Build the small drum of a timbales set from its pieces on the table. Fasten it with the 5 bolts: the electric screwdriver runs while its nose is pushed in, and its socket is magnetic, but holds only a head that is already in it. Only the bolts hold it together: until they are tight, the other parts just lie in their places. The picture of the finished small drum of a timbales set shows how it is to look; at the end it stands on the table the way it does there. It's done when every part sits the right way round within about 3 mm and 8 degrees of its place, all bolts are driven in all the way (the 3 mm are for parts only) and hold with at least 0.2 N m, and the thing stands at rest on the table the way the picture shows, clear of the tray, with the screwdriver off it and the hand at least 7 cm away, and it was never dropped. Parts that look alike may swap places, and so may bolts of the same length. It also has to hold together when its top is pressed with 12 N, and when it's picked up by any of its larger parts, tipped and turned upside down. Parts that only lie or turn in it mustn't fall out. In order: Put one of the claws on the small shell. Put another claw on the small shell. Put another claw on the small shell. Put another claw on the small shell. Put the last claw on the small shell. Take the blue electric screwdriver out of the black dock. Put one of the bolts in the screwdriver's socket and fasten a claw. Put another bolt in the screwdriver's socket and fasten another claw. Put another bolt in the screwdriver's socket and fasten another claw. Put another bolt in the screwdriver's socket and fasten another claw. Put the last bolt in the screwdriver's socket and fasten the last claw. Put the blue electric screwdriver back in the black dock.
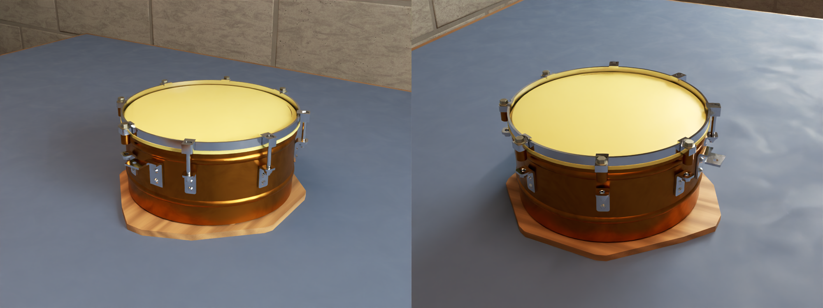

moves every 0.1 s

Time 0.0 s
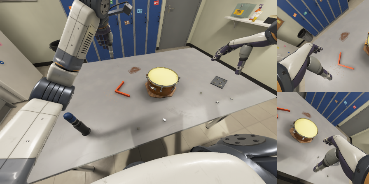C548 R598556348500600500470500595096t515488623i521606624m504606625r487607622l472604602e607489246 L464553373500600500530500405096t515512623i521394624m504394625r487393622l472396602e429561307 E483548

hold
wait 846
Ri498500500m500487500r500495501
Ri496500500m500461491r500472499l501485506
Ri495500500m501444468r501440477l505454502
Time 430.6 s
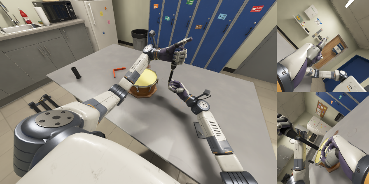C548 R545600362404485522523499597000t518541606i519554607m507545563r490543556l478542551e591618246 L546548348507485401402519490000t566405580i522460572m505462571r489464569l472461571e470599340 E532548

L500502499
L500502499
L500501499
L500501500
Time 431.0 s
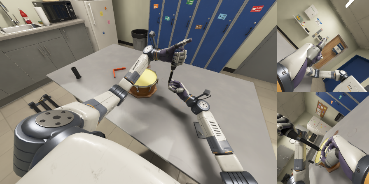C548 R545600362404485522523499597000t518541606i519554607m507545563r490543556l478542551e591618246 L546549348507485401402519490000t566405580i522460572m505462571r489464569l472461571e470600339 E532548

L500502500
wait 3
L500499499
hold
L501500500
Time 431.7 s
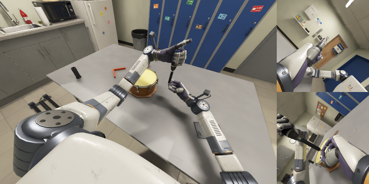C548 R545600362404485522523499597000t518541606i519554607m507545563r490543556l478542551e591618246 L546549348507485401402519490000t566405580i522460572m505462571r489464569l472461571e470600339 E532548

hold
L500500501
L498499501
L498499500
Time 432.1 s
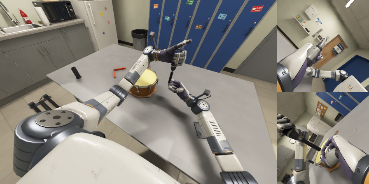C548 R545600362404485522523499597000t518541606i519554607m507545563r490543556l478542551e591618246 L546550348507485401402519490000t566405580i522460572m505462571r489464569l472461571e470600339 E532548

L499499499i500500496
L501499498
hold
L501500500r500499495
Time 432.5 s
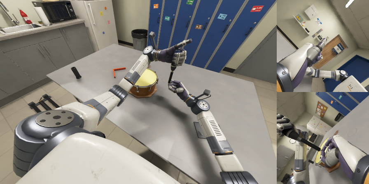C548 R545600362404485522523499597000t518541606i519554607m507545563r490543556l478542551e591618246 L546550348507485401402519490000t566405580i521460572m505462571r489464569l472461571e470600339 E532548

Ll500500498
hold
L499499500
L499500499
L500500499
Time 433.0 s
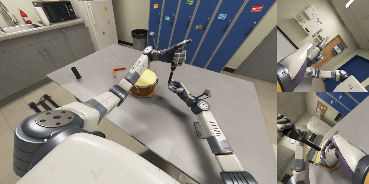C548 R545600362404485522523499597000t518541606i519554607m507545563r490543556l478542551e591618246 L546550348507485401402519490000t566405580i521461572m505462571r489465569l472461570e470600339 E532548

hold
hold
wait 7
Rt500506498i503488489
Rt500502499i501496497
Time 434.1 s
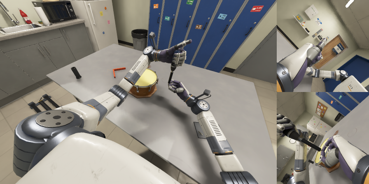C548 R545600362404485522523499597000t518541606i519554607m507545563r490543556l478542551e591618246 L546550348507485401402519490000t566405580i521461572m505462571r489465569l472461570e470600339 E532548

Rt500499500i500501500
Rt500496500i500504500
Rt500494500i499506500m500500501r500500501
Rt500489501i499510500m500499505r500500503l500500503 L500500499
